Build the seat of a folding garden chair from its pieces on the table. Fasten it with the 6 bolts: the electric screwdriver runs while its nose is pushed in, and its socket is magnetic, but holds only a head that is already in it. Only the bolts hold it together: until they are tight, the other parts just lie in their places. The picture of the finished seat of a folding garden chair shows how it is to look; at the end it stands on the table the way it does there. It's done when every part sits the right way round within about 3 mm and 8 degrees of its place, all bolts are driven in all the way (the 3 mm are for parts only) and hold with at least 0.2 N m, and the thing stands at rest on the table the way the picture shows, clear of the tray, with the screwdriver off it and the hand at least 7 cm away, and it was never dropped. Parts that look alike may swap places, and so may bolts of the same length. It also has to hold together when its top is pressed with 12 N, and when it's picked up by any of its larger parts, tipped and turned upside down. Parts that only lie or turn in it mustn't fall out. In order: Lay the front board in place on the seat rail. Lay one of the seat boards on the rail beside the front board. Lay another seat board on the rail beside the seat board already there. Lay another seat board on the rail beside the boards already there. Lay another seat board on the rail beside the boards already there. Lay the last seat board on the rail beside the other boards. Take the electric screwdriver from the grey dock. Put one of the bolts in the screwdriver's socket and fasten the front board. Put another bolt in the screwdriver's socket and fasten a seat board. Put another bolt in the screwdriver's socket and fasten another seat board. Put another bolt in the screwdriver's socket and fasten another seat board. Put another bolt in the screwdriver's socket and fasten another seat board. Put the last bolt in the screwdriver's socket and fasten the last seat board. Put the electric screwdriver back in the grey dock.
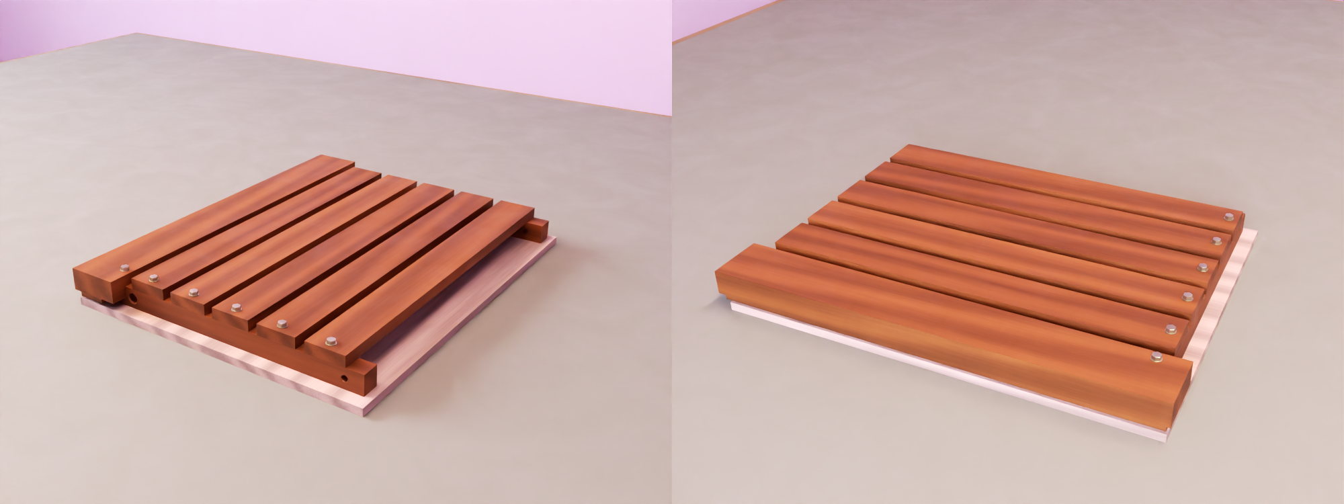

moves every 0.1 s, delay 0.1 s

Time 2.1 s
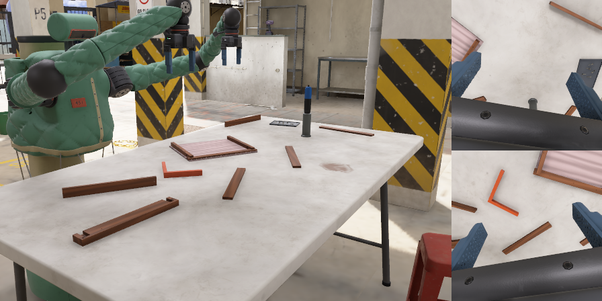C515 R460529630500600499558501581110e363528570 L507531766500600501558500581110e460533870

R498499500 L498498500
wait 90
L499499500
hold
Re503499500 Le501494499
L498498499
R498499500e502496499 Le500489501
L498500500e500490502
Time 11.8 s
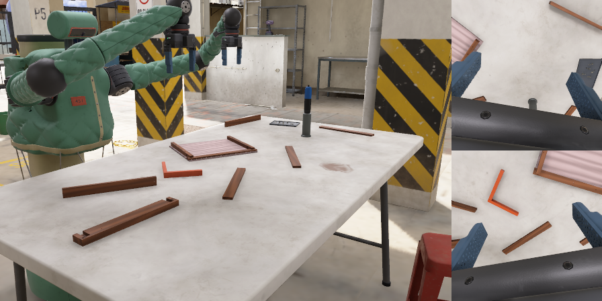C515 R460528630500600498558501581110e363527569 L507531766500600501558499581110e459531870

Le499487502
Re502496499 Le499488502
Re502495499 Le500487502
Re502492498 Le500484502
Re501493498 Le499484502
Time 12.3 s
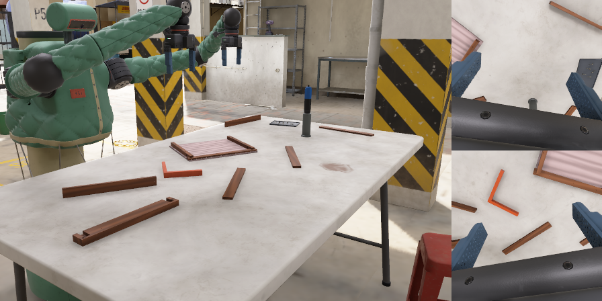C515 R460529630500600498558501581110e362523567 L507531766500600501558499581110e458525873

Re501493499 Le499484502
Re502493499 Le499484501
Re502493499 Le500484501
Re502491499 Le500483501
Le500483501
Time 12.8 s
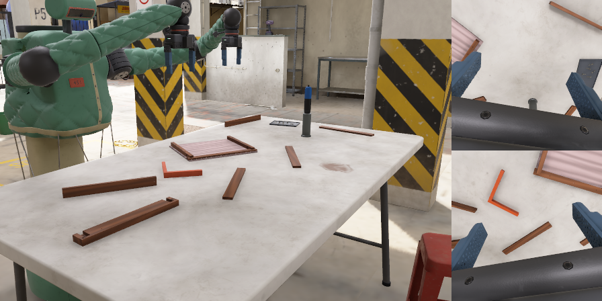C515 R460529630500600498558501581110e361518566 L507531766500600501558499581110e456517875

Le500483500
Re502494500 Le501484500
Le501486499
Le502487499
L498497500e502489498
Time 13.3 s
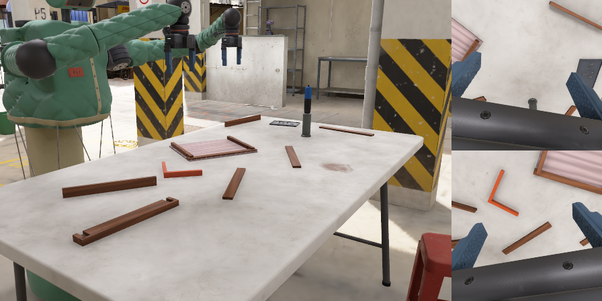C515 R460529630500600499558501581110e359513564 L507531766500600501558499581110e454509877

R498497499
Le503493497
R499497500
hold
hold
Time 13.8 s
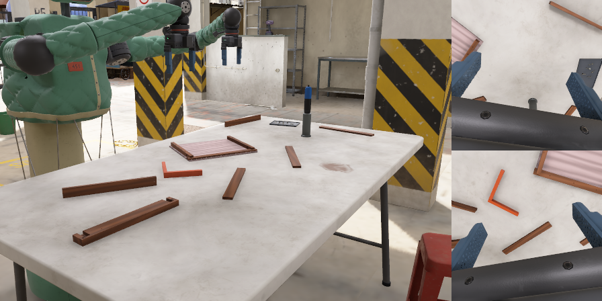C515 R460529630500600498558501581110e359510564 L507531766500600501558499581110e454506878

hold
hold
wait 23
R498499499500500500460 L498498499
R498500495500502500460e500498500 L499500495
R497501490500504500460e495492498 L500502490
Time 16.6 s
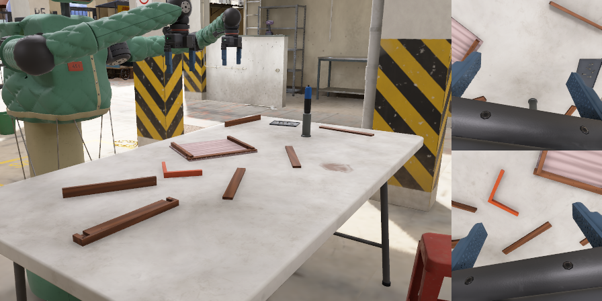C515 R460529630500600499559501581108e359510564 L507531766500600501558499581110e454506878

R495502480500507499460e487483494 L501505481e514491485
R494504471500511499500e481477491 L501508473
R493504462500514500500e479482490 L502508466e522482475
R492510457500516500500 L502516462
R492511454500516500500 L505517459
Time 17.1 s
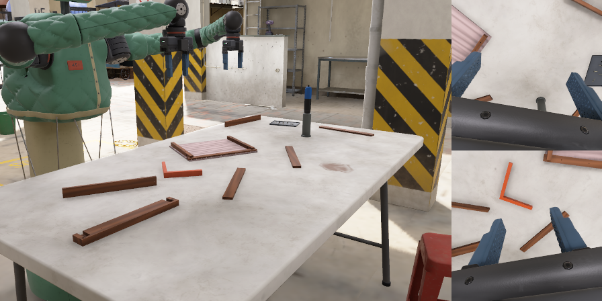C515 R458532616500600498573501569058e349501559 L509536753500600501558499581110e460501871

R490510454500517499500 L506515458
R489511454500517500500 L506515458
R489510454500517500500 L505515458e525489460
R490511454500517500500e483507494 L505514459
R490513455500517499500 L504514460
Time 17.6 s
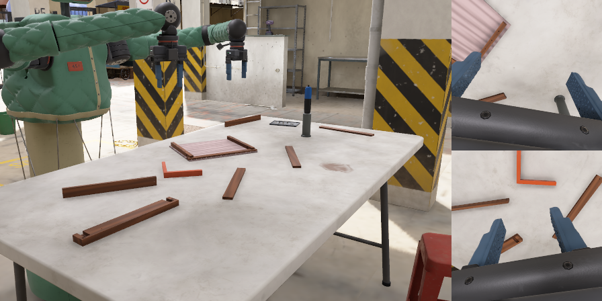C515 R454539591500600499590501543058e336506554 L513546731500600501558499581110e473496854

R492514454500517499500 L504514459
R492515453500517500500 L504515458
R492516453499517500500 L504516457e522495454
R492515454499517500500 L504516459
R492516456500516500500 L504514460500500499500
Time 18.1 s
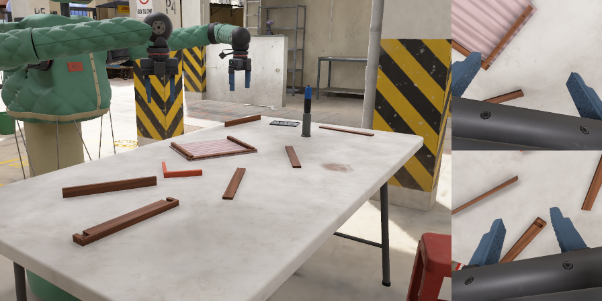C515 R450547566499600499599501513058e326508550 L516554709500600501558499581110e483494834

R492520455500517500500 L505515460
R492519454499517499500 L505513461
R491519455499517499500 L504511465e511501458
R490520454500517500500 L502508473
R490520453500517500500 L501504481
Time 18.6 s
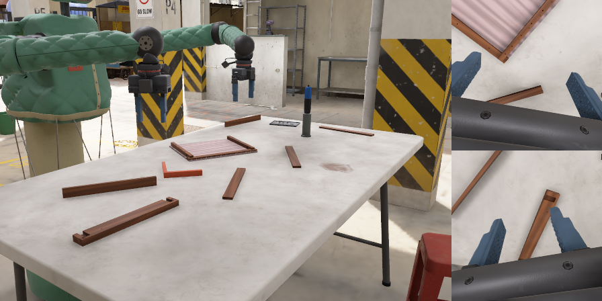C515 R446558543499600499598501482058e320513549 L519563689500600501558499581110e490493814

R491519454499517500500 L500501490
R491520455499517500500 L500501497
R492522456500516499500
R492524454500517499500e513509503
R493524458499515500500
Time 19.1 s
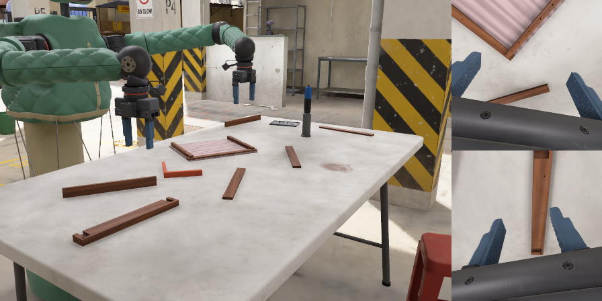C515 R442570517499600500588501453058e318518548 L519564685501600501558499581110e491494809

R494522465499513500500
R495521475499510500500
R496518483499507500500
R497513493
R498508499 L499498501
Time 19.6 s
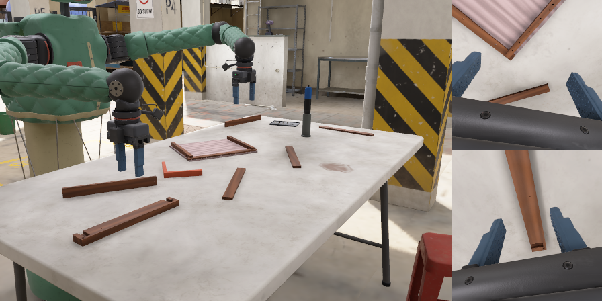C515 R439582502499600500577501436058e321522549 L519564685501600501558499581110e491493809

R499503501
R500500501
hold
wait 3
R499499502
R501505503
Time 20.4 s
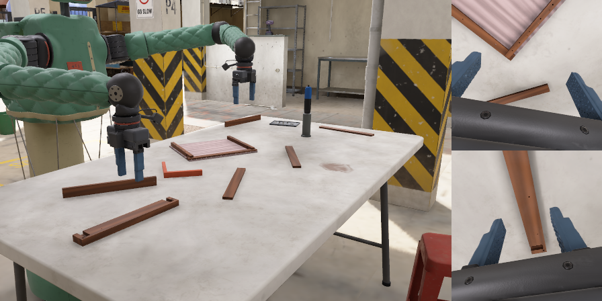C515 R439584502499600500577501437058e321523549 L519564685501600501558499581110e491493809

R503513506
R505522509
R506528511
R506531512
R506530513
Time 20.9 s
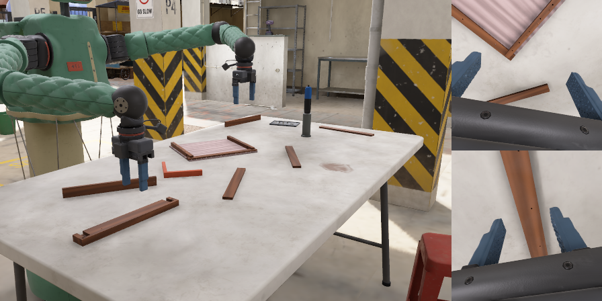C515 R441593505499600500577501437058e323527550 L519564685501600501558499581110e491493809

R506528511
R506527509
R504522506
R502518504
R500511501
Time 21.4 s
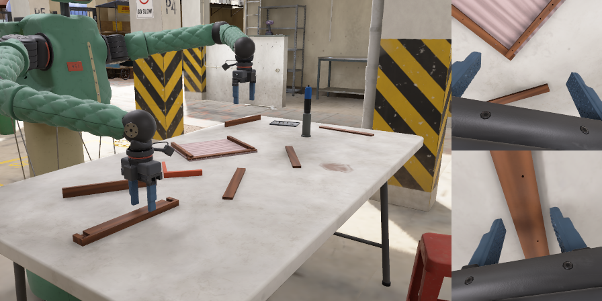C515 R445609510499600500577501437058e326534552 L519564685501600501558499581110e491493809

R499507501
R498503500500501500500
hold
R499498501
R499498501500500500460
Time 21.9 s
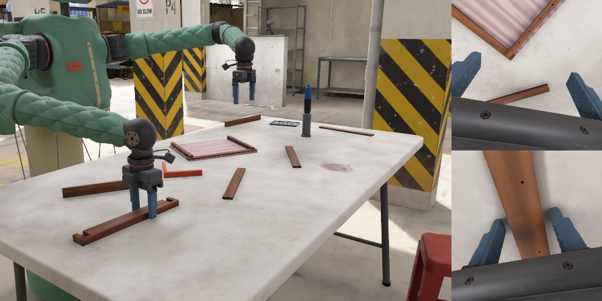C515 R445613510499600500577501436058e327536552 L519564685501600501558499581110e491493809

R499498501500500500460
R499498501500500500460
R499498501500500500460
R499498500500500500490
R499498500500500500490
R499498501500500500490
hold
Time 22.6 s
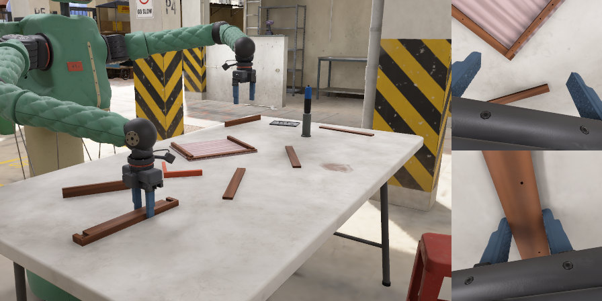C515 R445613510499600500577501436039e327536552 L519564685501600501558499581110e491493809

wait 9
L499498501500500500460
R500496500 L497497498499501501460
R499492500 L494496494498503503460
R499484501500500499500 L489494488496506505466
R499476503 L484492482493510507500
R500469509502502497500 L478489475490513510500
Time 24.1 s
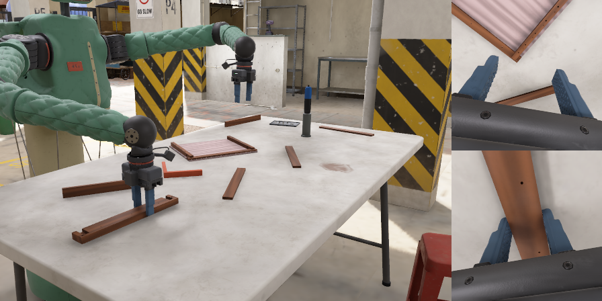C515 R445610510499600500577501436039e326535552 L517563682496600498562504578070e492494808

R500465516505503494500 L474488471488515512500e505513481
R500464523507505491500 L471487467486516513500
R500467528509506489500 L472487468485516512500
R502468531511507487500 L473489468485515511500e505519479
R502468534513508486500e480504497 L473489467483515511500
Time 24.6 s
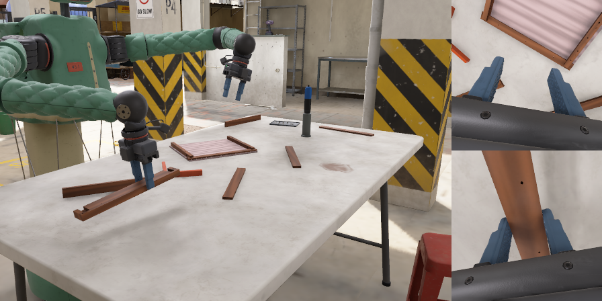C515 R445594519512599509572498431039e316531549 L504557666474595481577533555057e493500803

R502468535514508486500 L473488467482515510500
R502468536514507487500 L473488469482514510500
R501468536514507487500 L471489469481513509500e503527478
R500468535514507487500e481509500 L471489469480513509500
R500468534515507487500 L473488469480512508500e502532476
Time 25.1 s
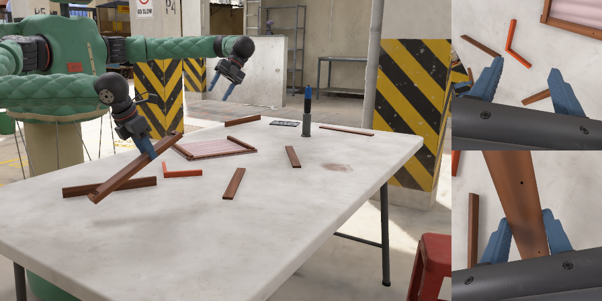C515 R446578537537588528561499421039e301534547 L490552649450578463579559519057e495511795

R501465536515506487500 L474488468479511508500
R500472537516506488500 L475494469478510508500e499541474
R501470535516506488500 L476491469478509507500
R500469536517505488500 L475493469477508507500
R500471537517505488500 L474496470477507506500e494547471
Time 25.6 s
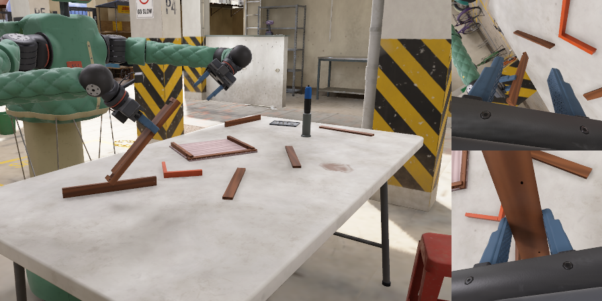C515 R446562555559567544552510415039e288535547 L477546631432554450570568479057e495526784

R500470536517505488500 L475494469476506506500
R500472535517504489500 L475493469476505506500e489546468
R499471535517503489500 L474494469476505506500
R498472535517502489500 L474495470475503505500e479560461
R498474533517502489500 L475496472478502505500
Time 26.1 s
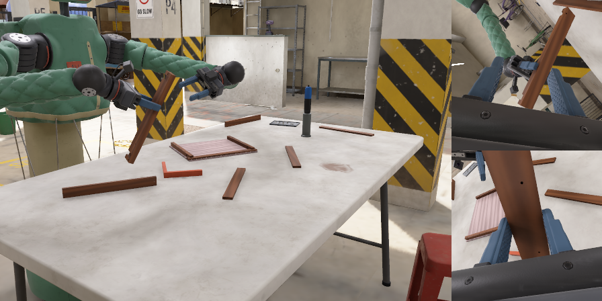C515 R446548573574538555549526417039e279542549 L464544614422522442559558443057e491549771

R499474533517502489500 L475498474482501505500
R499475530515502490500 L476497478486501503500
R498480525513501492500 L480498485491500502500
R498485518509500495500 L485497490
R500490512506500497500 L489499494
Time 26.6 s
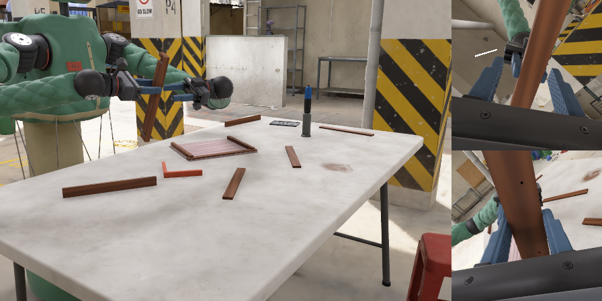C515 R445536589580508559552540424039e276552552 L452544601420500441554542427057e481570757

R500494507503500498500 L494498497499500500500
R500498504 L498499500
hold
hold
hold
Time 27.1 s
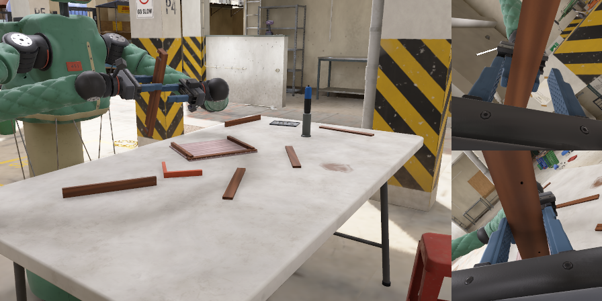C515 R445534592580502559553542427039e277555553 L449544599420499440554541426057e480572754

hold
L499498501
L497498500
L494498498
L490498495
L487499493501501500500
L488499493
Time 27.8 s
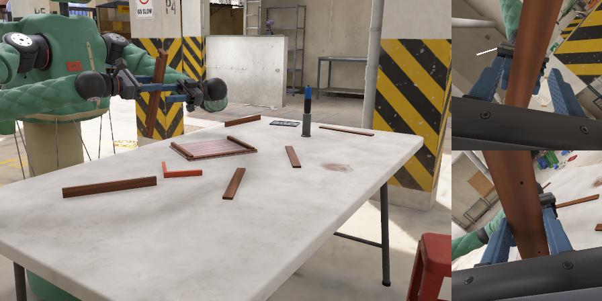C515 R445534591580502559553542427039e277555553 L447544598420499440554541426057e480572753

L491499496e498499489
L495498499
hold
L500498501
L500499501500500500460
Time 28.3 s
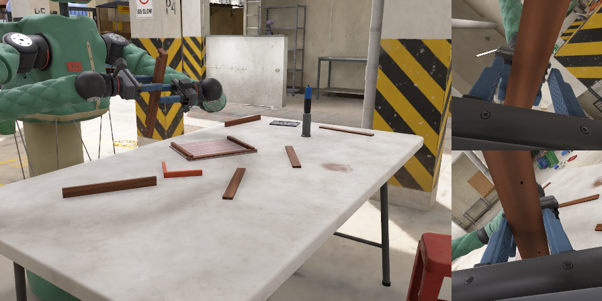C515 R445534592580502559553542427039e277555552 L443544595419499441553542426057e479571750

L500498501500500500460
L500498501500500500460
L500498502499500500460
L500498502499500500490
L500498502500500500490
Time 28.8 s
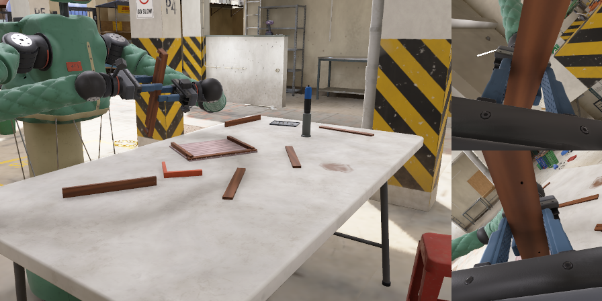C515 R445534591580503559553542426039e277555552 L443544595419499441553541426040e479572750

L500498501500500500490
hold
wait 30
R499498502500499500515
hold
hold
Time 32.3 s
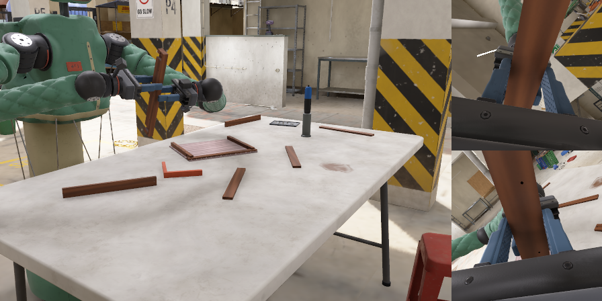C515 R445534591580502559553542426039e277555552 L443544595419499441553541426039e479572750

hold
L499498502
R497498500
R493498498
R486499493499500501500 L501499503500500499500
